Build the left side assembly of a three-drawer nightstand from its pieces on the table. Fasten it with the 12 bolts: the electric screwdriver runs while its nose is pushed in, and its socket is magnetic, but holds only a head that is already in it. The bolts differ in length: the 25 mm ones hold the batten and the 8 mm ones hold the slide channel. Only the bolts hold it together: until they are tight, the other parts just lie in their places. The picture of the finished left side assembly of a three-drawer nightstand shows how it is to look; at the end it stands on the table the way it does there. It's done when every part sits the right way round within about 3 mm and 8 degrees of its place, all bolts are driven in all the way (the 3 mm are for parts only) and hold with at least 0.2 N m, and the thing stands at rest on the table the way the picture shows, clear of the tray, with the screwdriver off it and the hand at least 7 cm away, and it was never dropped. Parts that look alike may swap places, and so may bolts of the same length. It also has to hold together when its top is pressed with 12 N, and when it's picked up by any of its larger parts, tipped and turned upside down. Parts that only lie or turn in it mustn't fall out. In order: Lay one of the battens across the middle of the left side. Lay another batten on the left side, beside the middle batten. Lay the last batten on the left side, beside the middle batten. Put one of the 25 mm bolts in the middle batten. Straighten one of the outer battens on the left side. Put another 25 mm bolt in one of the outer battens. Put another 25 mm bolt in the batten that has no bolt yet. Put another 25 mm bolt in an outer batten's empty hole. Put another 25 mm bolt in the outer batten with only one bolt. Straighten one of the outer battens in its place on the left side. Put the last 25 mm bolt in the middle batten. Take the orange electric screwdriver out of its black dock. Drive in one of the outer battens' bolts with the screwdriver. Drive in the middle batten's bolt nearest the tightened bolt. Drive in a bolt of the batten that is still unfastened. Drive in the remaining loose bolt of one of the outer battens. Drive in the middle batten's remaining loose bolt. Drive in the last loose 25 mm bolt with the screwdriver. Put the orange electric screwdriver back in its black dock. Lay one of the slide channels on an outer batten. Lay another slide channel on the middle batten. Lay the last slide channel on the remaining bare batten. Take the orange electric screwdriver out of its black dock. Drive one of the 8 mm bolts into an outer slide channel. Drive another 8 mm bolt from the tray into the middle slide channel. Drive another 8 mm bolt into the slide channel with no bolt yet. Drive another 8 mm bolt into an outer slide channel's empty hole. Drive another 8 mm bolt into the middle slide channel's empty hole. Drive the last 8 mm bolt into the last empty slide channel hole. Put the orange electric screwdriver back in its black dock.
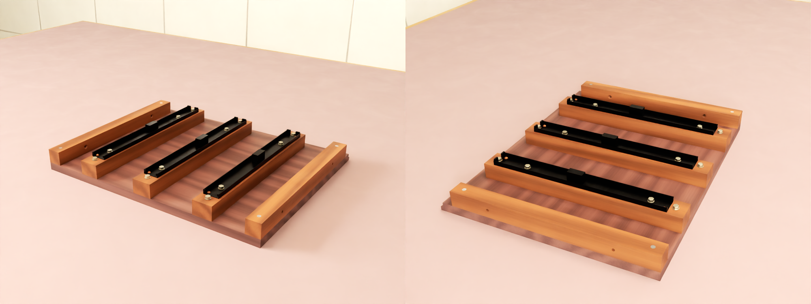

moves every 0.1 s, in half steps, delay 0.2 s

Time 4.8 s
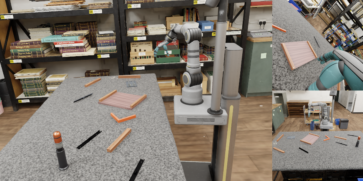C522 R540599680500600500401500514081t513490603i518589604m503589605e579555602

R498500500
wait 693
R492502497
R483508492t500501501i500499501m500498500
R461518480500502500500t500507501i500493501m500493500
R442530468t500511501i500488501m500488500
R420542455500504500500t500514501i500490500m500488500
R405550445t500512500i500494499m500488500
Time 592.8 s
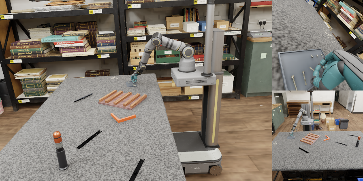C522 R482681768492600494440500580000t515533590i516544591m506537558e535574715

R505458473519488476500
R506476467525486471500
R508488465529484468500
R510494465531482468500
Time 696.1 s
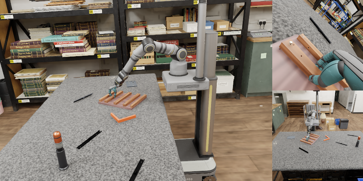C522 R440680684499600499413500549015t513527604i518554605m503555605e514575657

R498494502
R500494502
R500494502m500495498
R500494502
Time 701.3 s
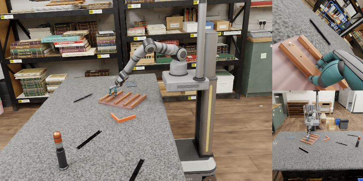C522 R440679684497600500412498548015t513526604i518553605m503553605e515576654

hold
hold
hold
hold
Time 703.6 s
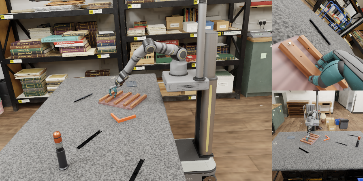C522 R440679684497600500412498548015t513526604i518553605m503553605e515576654

hold
hold
R500498502
R500500504
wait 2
R500500504
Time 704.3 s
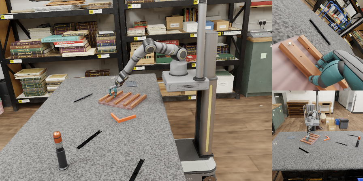C522 R440679684497600500412498548015t513526604i518553605m503553605e515576654

R500502502
hold
R500502500
R500502500
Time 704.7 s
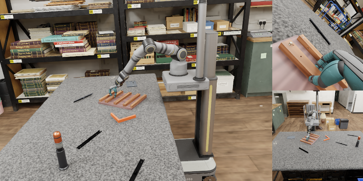C522 R440679684497600500412498548015t513526604i518553605m503553605e515576655

R500502502
hold
hold
hold
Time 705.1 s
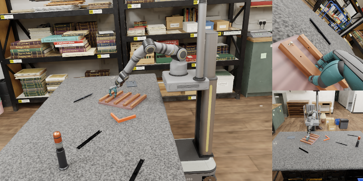C522 R440680684497600500412498548015t513526604i518553605m503553605e515576654

hold
hold
Ri499494498
hold
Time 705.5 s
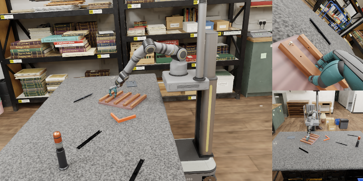C522 R440680684497600500412498548015t513526604i518552605m503553605e515576654

hold
hold
hold
hold
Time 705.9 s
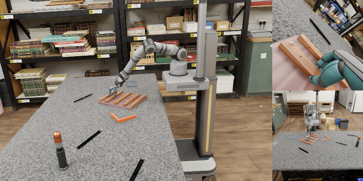C522 R440680684497600500412498548015t513526604i517552605m503553605e515576654

hold
hold
hold
hold
Rt500510497
hold
hold
hold
hold
hold
hold
hold
hold
hold
hold
hold
hold
hold
hold
hold
hold
hold
hold
Ri500494498
Rt499510497
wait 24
R500502502
hold
R502502502
hold
hold
hold
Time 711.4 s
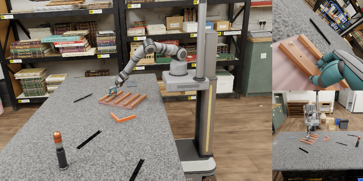C522 R440680684497600500412498548015t513526604i517552605m503553605e515576654

hold
hold
hold
hold
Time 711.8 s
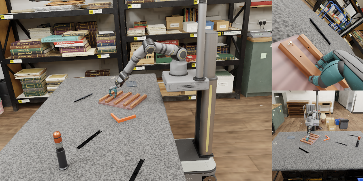C522 R440680684497600500412498548015t513526604i517552605m503553605e515577654

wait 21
Rt500506498i500497499m500497499
Rt500501500i500499500m500499500
R500502502t500499500i500501500m500501500
Rt500499500i500501500m500502500
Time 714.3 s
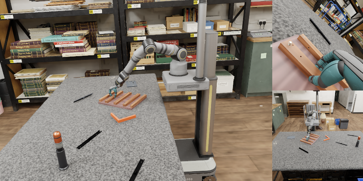C522 R440680684497600500412498548015t513526604i517553605m503553605e515577654

Rt500498500i500502500m500503500
Rt500498500i500502500m500503500
Rt500492500i500508500m500507500
Rt500491500i500509500m500508500
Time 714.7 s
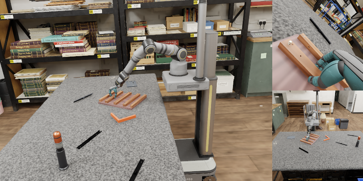C522 R440680685497600500412498548019t513523604i517554605m503555605e515577654

hold
hold
hold
hold
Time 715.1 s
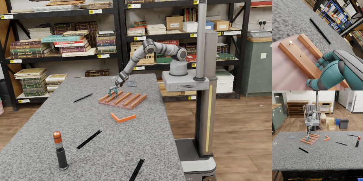C522 R440680685497600500412498548035t513515604i517563605m503563605e515577654

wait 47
R500498502
R500494500
R500484500
R500472500
R500452500
R500434500
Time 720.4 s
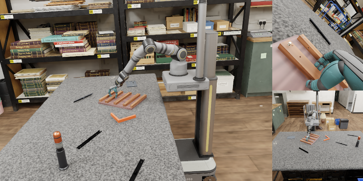C522 R440679684497600500412498548038t513514604i517564605m503564605e515576654

R500424500
R500422500
R500434502
R500450504
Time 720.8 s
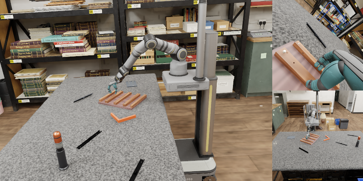C522 R440669684497600500412498548038t513514604i517564605m503564605e517569657

R500470502
hold
R500494502
hold
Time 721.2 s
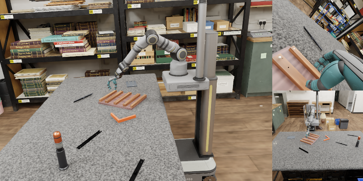C522 R440662684497600500412498548038t513514604i517564605m503564605e520562660

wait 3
Ri500501500
Rt500496501i500505502m500495498
Rt500488501i498514501m501482488
Rt500481500i496519500m502474471
Rt500480498i496518497m502480465
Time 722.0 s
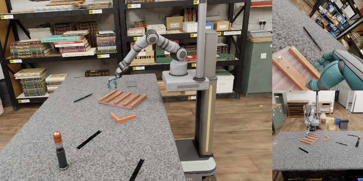C522 R440661685497600500412498548039t513513605i517566606m503563604e520561661

Rm501491472
Rm500498489
Rm500499495
Rm500500497
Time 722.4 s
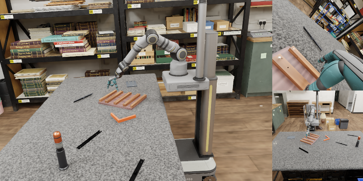C522 R440661685497600500412498548057t513492604i513585605m505537568e520561661

hold
hold
hold
hold
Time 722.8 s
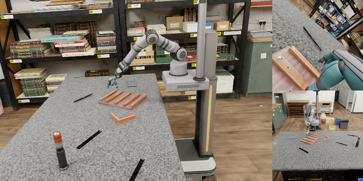C522 R440661685497600500412498548059t513489603i513585605m505537562e520561661

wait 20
R502500502500496500500
R502500502500494500500i499500500
R507502505500486502500t500506501i499495498
R509502507498476502500t500509500i500489491
R513504511498466502500t500512495i500489489
R518504512498458502500t500513488i500490488
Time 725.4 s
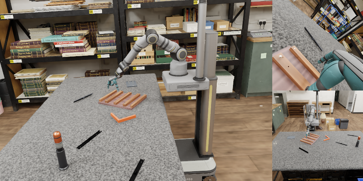C522 R441662685497600500410497544053t513493604i512580605m505537562e520561661

R520506514498452502500t500511487i501490493
R522506514498450502500t500511491i501490497
R522506514498448502500t501510496i501490499
R522506514496448502500t501510499i501488500
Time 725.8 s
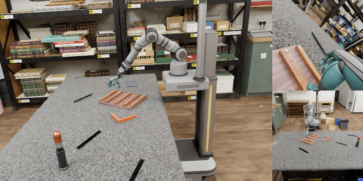C522 R443662686496600499403496523030t513509593i513565592m505537562e520559666

R522508514496448500500t501511500i501489500e496498553
R522506516496448500500t501508500i501495500
R522506516496448500500t501506500i501497500
R522506514496448500500t500506500i500498500
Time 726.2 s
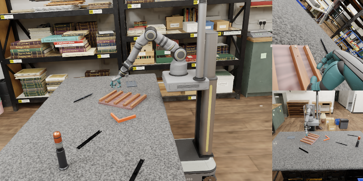C522 R446663688496600496400495495010t514521591i515552592m505536562e520558675

R522508514496448500500t499496499i500496499
R522508514498450500500t500499498i501495498m500500498
R522508516498450500500t500501498i501494497m500500497
R522506514496450500500
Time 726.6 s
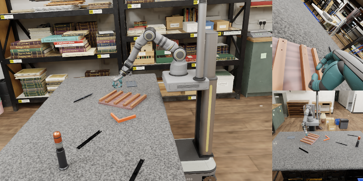C522 R449665690496600494406495467006t514525590i515549591m505536562e519559681

R522506516496448500500t500503499m500500497
R522506514496448500500t501503499m500500497
R522508514498448500500t500501502i499506503m500500502
R522508514498450498500i499506503m500500502
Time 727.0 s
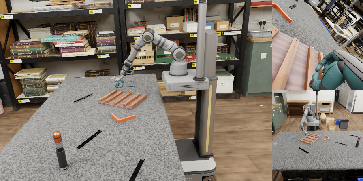C522 R453666692498600492418493443000t514528589i516545589m505536558e517562685

R522508514496450498500m500500502
R520508514496450498500m500500502
R520506514496448498500
R520504514498448498500m500500502
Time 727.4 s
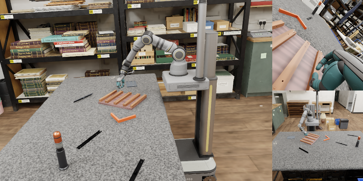C522 R456667694501599490437493422003t514528591i515550592m505536560e515567688

R522504514498448498500
R520506514498448498500
R520506514498448498500
R518506512498448498500
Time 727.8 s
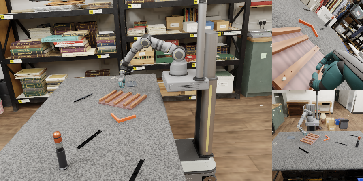C522 R459668696504599489462492408003t514528591i515550592m505536562e512572691

R519506512498450498500
R519508512498450498500
R520508514498452498500
R519506512498456498500
